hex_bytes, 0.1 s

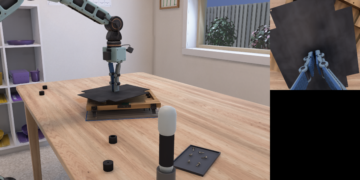R -94 271 1178, -1 100 0, 70 0 -71, 7. Base. Camera 375, 0 24 97, 100 1 0

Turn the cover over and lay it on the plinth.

82081B7FF8037FD8E7FFF800800800
